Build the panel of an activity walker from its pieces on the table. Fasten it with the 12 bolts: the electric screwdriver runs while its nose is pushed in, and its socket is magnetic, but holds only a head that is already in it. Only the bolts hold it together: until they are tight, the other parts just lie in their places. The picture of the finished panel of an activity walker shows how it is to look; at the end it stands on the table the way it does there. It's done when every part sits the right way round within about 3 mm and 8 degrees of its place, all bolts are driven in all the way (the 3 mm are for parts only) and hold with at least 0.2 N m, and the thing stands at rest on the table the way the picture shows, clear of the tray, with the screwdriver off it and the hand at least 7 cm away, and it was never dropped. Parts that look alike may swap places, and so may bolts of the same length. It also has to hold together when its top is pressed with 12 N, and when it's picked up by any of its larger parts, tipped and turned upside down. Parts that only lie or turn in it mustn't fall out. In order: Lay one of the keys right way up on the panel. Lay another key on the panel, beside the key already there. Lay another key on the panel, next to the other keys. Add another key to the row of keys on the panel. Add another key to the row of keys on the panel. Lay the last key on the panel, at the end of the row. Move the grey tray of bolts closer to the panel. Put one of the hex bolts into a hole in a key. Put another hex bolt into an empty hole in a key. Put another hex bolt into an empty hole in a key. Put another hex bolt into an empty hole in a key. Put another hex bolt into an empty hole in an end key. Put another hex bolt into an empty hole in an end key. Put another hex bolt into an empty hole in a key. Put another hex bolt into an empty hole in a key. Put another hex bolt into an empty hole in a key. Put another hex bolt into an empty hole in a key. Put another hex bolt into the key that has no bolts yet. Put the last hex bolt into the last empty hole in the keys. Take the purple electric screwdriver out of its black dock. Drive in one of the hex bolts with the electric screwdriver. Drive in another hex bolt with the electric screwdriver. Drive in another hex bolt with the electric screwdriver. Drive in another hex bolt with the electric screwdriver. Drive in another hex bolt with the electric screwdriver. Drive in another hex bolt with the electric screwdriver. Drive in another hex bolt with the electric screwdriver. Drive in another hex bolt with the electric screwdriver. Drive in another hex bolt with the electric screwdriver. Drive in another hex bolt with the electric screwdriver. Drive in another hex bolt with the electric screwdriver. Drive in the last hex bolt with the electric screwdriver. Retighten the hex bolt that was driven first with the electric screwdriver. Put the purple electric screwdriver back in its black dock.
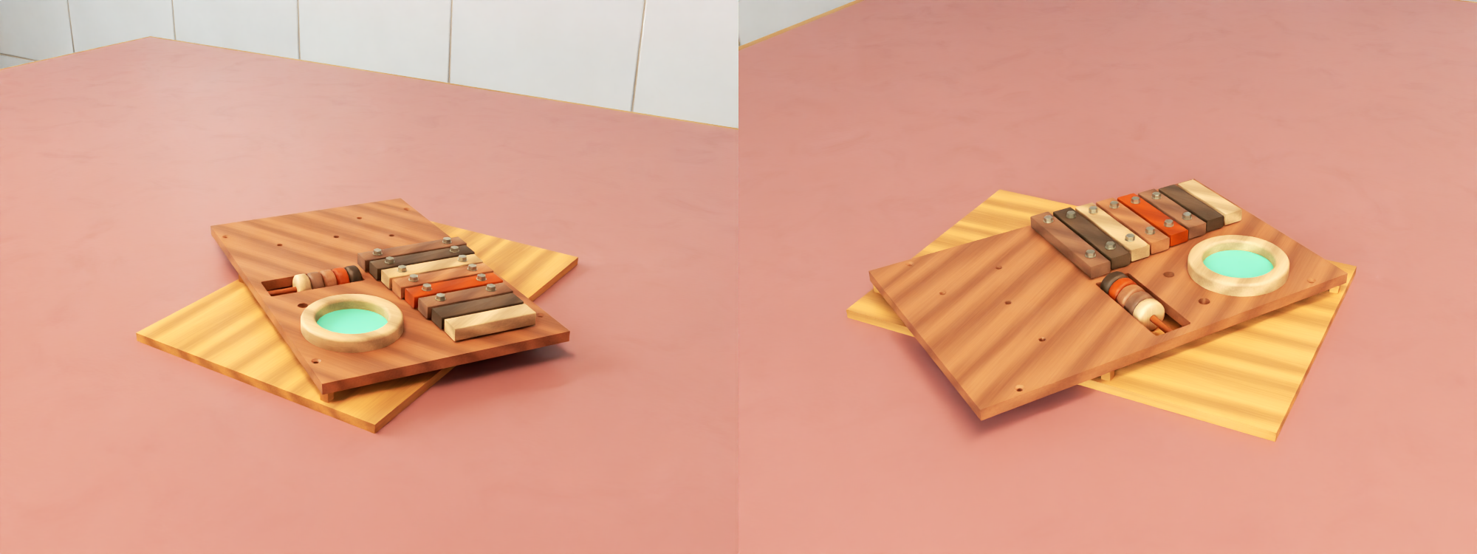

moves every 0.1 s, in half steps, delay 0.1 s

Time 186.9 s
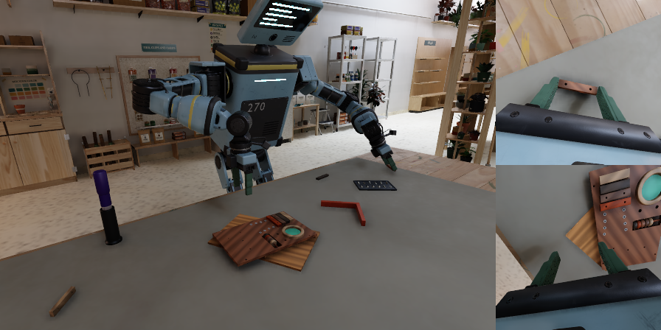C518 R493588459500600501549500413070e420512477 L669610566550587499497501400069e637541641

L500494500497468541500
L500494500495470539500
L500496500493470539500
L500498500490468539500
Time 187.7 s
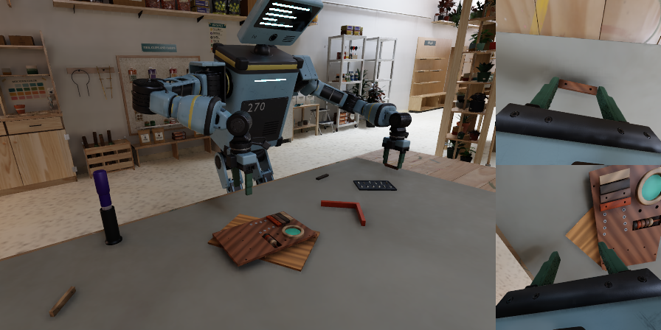C518 R493588459500600501549500413070e420512477 L669610567488599494546500411069e638541636

L501506502479468535500
L500510500478468533500
L500508500475470530500
L501506502474470528500
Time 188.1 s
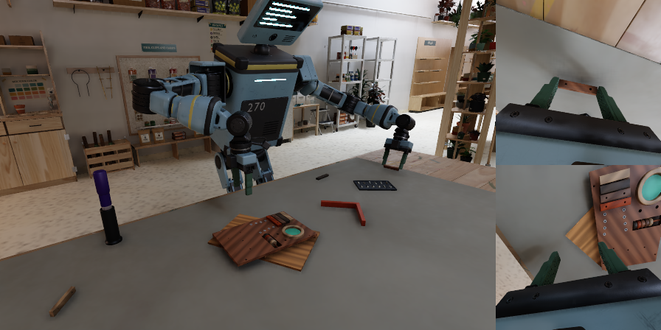C518 R493588459500600501549500413070e420512477 L670611567469592475564500423069e637543637

L501508502476474524500
L501510502478478520500
L498510501484484515500
L500508500491490507500
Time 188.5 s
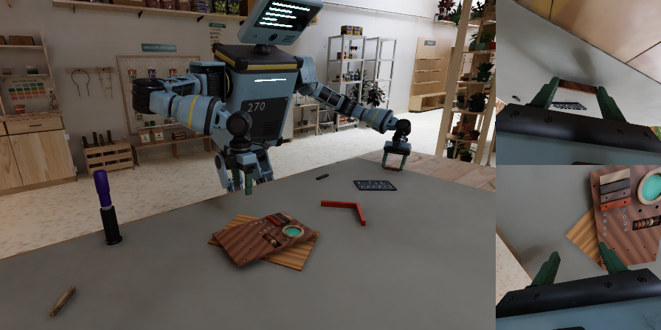C518 R493588459500600501549500413070e420512477 L670613567461578451578500438069e634547640

L500506500497496502500
L498506501498498501500
hold
hold
